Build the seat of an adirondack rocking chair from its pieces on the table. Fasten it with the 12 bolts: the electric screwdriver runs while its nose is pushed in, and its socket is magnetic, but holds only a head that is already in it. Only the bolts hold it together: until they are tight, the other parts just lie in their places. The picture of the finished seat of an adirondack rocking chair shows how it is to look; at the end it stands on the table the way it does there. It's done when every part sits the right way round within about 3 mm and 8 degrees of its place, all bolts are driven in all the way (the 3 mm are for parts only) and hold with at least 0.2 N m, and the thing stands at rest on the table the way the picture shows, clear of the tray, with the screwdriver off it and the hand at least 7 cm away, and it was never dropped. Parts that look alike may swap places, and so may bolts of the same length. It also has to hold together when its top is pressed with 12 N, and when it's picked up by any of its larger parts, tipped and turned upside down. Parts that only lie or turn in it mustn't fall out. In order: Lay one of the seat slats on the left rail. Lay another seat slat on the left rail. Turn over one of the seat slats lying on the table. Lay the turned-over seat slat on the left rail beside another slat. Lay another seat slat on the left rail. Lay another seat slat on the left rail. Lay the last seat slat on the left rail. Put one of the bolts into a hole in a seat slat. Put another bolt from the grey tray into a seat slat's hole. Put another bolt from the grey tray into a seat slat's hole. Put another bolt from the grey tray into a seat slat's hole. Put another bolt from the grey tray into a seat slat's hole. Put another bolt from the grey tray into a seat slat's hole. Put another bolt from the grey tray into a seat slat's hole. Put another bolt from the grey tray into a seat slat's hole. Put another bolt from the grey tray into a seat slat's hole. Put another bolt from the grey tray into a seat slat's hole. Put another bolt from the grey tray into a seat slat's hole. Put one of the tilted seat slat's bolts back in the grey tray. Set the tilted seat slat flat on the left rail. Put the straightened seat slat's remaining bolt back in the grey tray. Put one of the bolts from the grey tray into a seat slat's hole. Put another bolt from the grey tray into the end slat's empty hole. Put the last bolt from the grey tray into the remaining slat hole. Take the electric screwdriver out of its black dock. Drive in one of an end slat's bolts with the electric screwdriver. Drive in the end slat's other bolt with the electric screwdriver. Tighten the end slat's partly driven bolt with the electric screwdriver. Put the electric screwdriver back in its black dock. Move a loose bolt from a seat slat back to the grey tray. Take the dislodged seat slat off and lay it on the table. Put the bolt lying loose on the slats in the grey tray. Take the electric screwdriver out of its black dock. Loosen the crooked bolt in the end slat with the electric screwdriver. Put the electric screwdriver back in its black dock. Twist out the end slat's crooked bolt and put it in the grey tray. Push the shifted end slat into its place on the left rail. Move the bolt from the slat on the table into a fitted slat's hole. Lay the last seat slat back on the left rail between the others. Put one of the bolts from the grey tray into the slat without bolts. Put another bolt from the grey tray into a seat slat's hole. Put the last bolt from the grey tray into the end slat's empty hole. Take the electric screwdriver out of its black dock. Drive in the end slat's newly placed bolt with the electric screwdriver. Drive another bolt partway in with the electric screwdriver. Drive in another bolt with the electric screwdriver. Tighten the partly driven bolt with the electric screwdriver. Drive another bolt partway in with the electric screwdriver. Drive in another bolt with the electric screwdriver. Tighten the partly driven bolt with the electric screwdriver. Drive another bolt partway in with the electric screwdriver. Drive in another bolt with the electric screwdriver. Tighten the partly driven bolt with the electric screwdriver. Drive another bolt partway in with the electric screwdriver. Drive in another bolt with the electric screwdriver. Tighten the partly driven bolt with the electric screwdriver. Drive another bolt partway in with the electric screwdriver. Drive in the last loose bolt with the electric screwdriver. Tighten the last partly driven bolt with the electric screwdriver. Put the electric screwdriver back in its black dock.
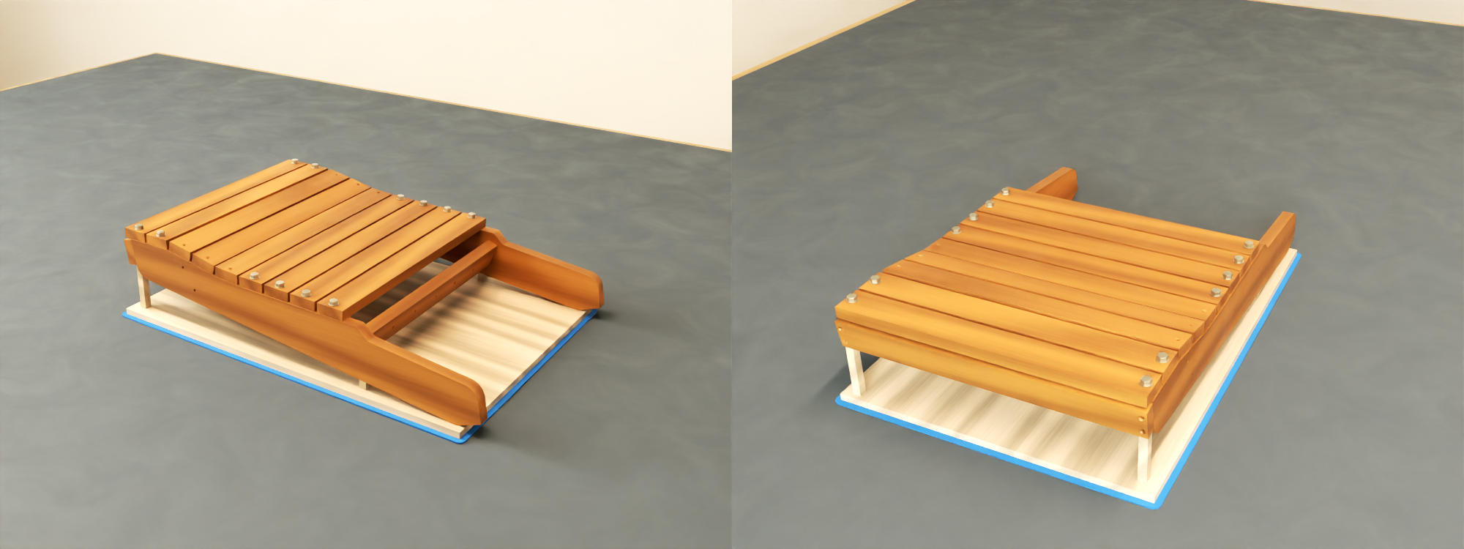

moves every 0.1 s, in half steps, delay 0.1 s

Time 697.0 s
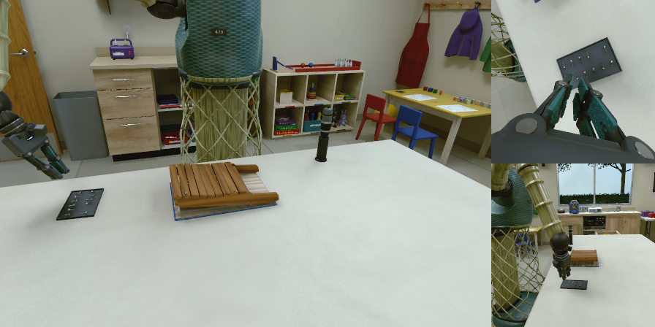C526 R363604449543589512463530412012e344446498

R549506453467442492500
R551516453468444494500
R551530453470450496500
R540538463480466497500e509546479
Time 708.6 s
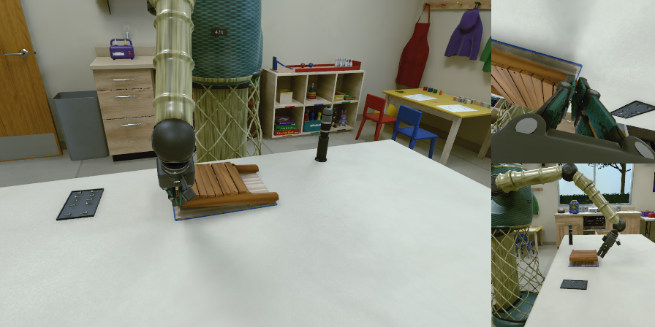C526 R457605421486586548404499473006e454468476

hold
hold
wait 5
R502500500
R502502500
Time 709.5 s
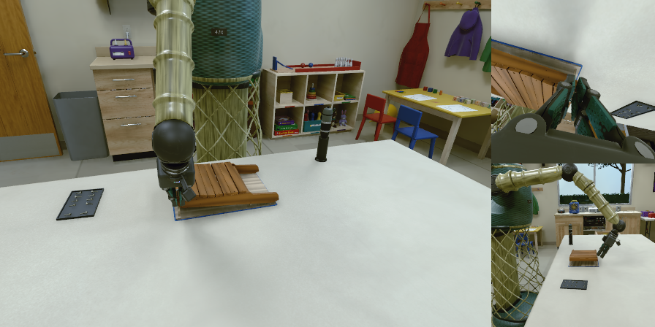C526 R457605421486586548404499473006e454468476

R500504502
R500504502
R500504500
R500504500
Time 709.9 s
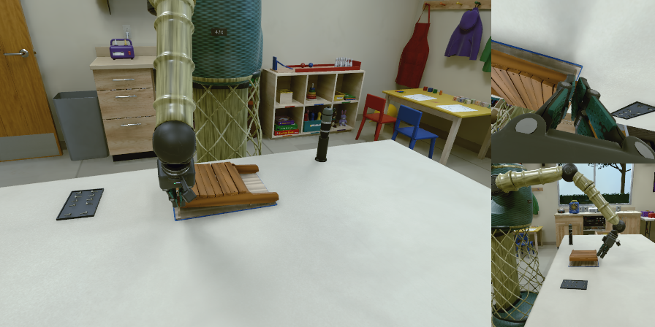C526 R457606422486586548404499473006e454468476

R500504500
R500504500
R500504500
hold
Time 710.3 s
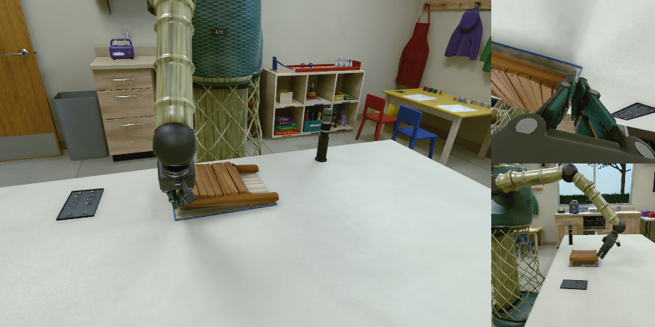C526 R457607421486586548404499473006e454469475

R500502500
R500504500
hold
hold
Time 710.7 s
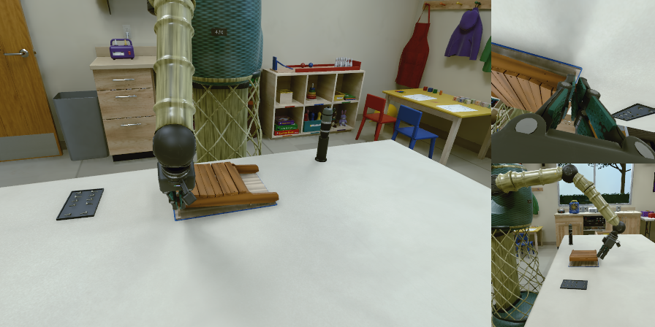C526 R457608421486586548404499473006e454470475

hold
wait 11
R500500500498500500514
R500500500498500500507
R500498500500500500500
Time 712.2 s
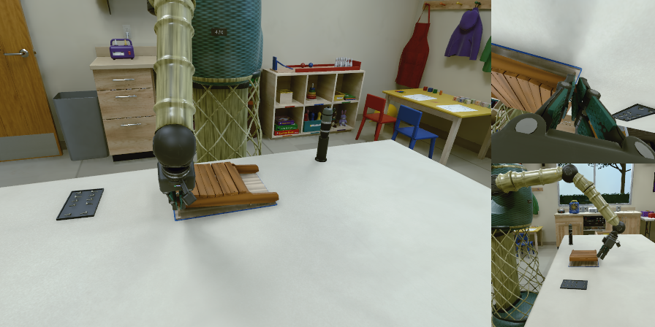C526 R457608421486587548404499473007e454470475

hold
hold
hold
hold
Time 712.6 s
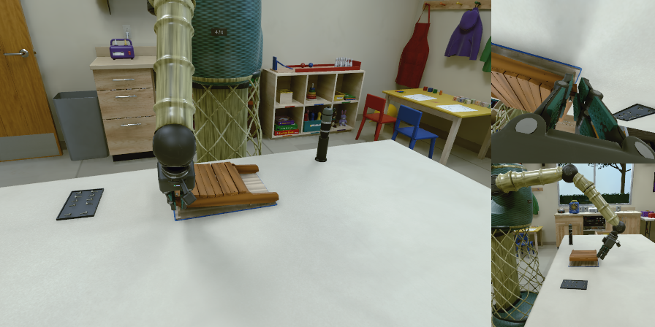C526 R457608421486587548404499473013e454470475

hold
hold
hold
hold
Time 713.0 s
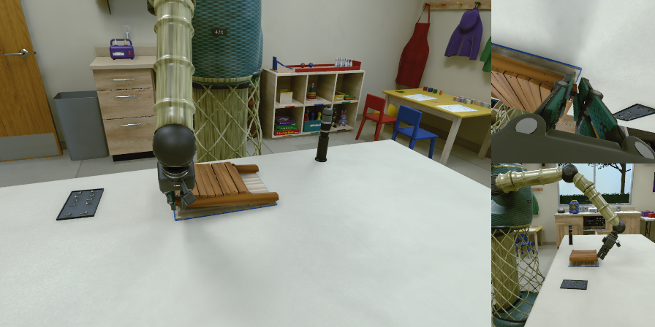C526 R457608421486587548404499473013e454470475

hold
hold
hold
hold
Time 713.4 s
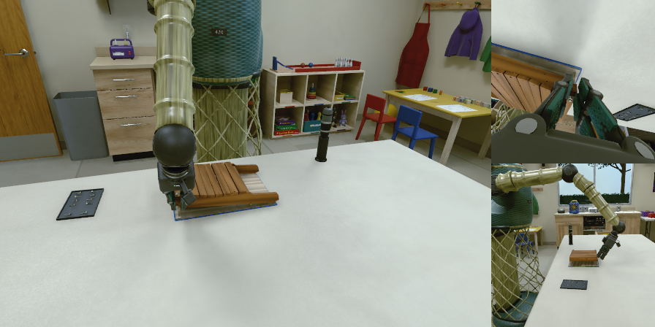C526 R457608421486587548404499473013e454470475

hold
hold
hold
hold
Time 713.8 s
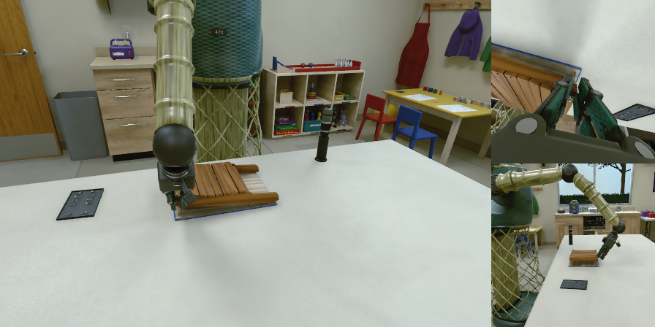C526 R457608421486587548404499473013e454470475

hold
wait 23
R500490502
R500472502
R492454504500498498500
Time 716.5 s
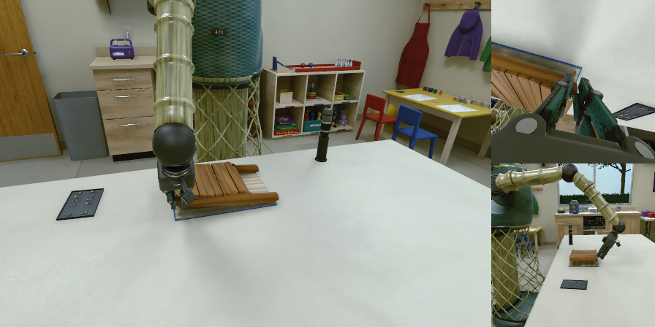C526 R457607421486587548404499473013e454469475

R477442509500496496500
R451454517499486486500
R426480527496472470500
R410502532494462460503
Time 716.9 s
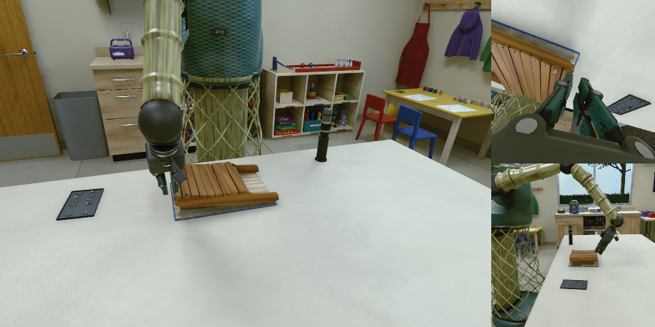C526 R449597424489588546406506466013e450457476

R408510532489458457503
R410512532487456459496
R408512534485454459500
R408510532484454461500
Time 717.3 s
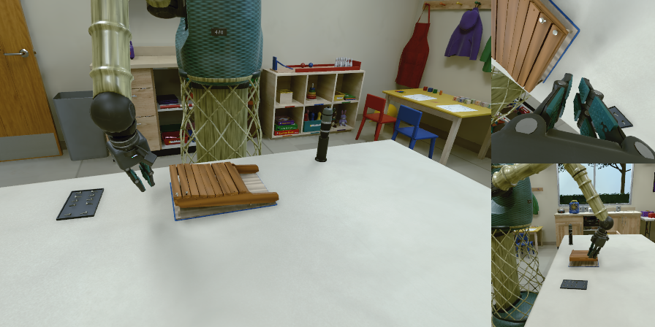C526 R432599430502592538424527441015e422445475

R406512532480456463500
R408512534478456463500e338494530
R412512534478456465500
R414512531476456467500e360508541
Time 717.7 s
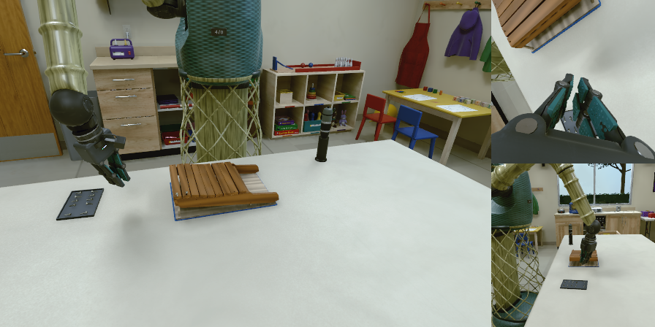C526 R410602438520594527463533413012e387442479

R410512532472454470500e377508546
R410512532470454472500e381510551
R408514534468454472500e379518558
R412518532468458474500e383530559
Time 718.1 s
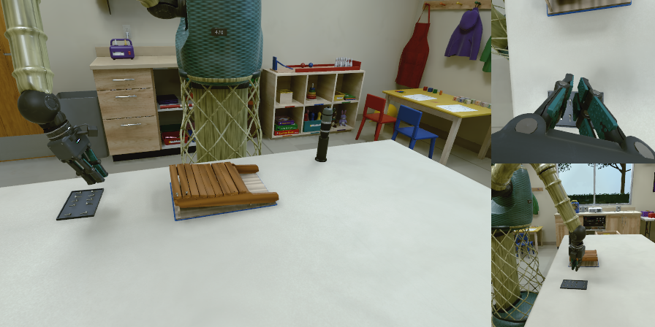C526 R393604444532593518496520402012e359445489

R422532529473466480500
R443542520481478487500
R469544512492488495500
R490532503
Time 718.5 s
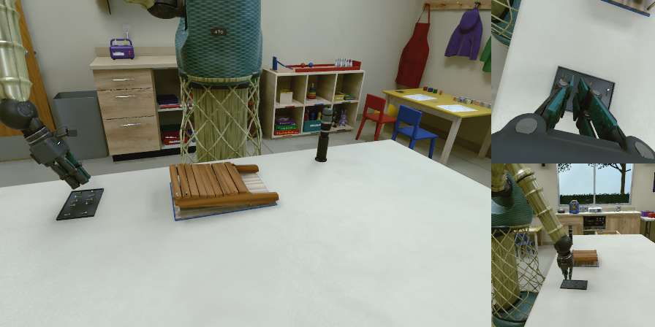C526 R376612450543590509523498403012e336454501

R502514500
hold
hold
hold
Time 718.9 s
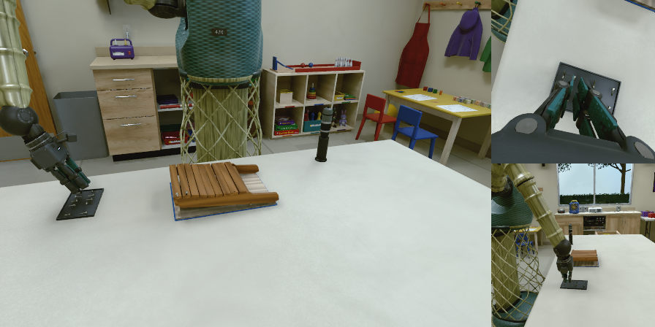C526 R375615451543590509524498403012e334458501

hold
hold
hold
hold
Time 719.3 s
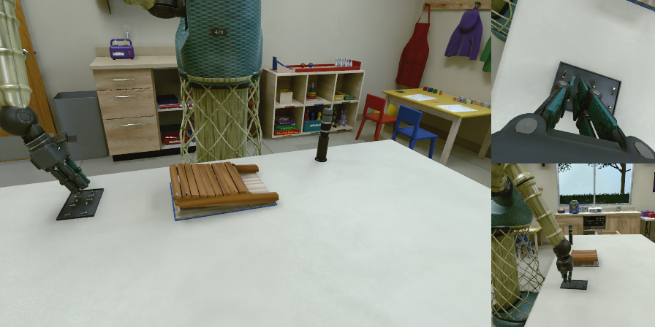C526 R375615451543590509524498403012e334458501

hold
hold
hold
hold
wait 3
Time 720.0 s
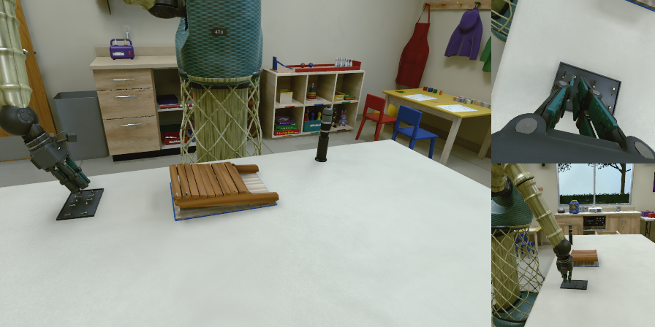C526 R375615451543590509524498403012e334458501

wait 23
R500500500500500496500
R498504498503500484500
R494506498506500474500
R490506499508500469500
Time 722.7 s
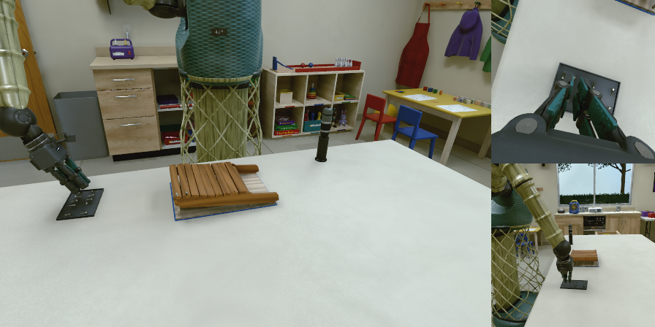C526 R375616450547588510524498403012e331461503

R490506499508500467500
R494508498508500467500
R494506498506500470500
R492506498506500472500
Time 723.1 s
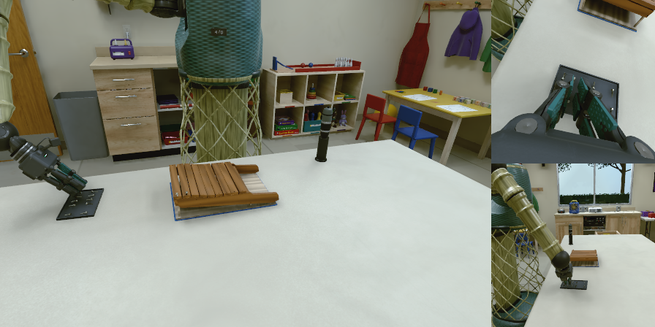C526 R373617450566574515524499403012e323476509

R494506500505500478500
R498508500501500488500
R502506500
R504504500
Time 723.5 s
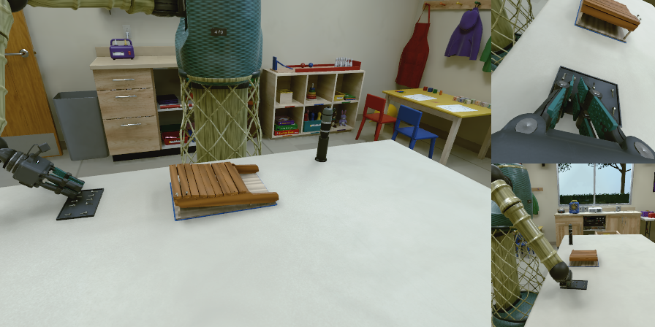C526 R371619450577562518524498403012e321486510

hold
hold
R500500500500500500488
hold
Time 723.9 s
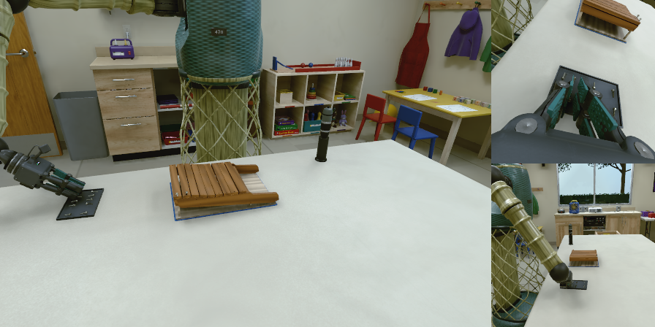C526 R372619450577562518524498403012e321486510

hold
hold
R502500502
hold
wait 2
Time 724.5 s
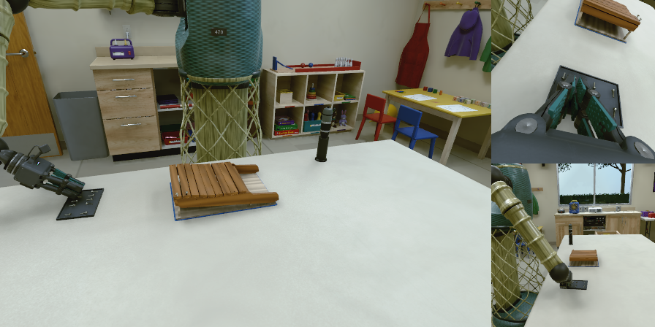C526 R372620450577562518524498403006e321487510

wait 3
R502490500
R502472500
R508454503506506502500
R521444511516518507500e495440510
R529448512527530512500
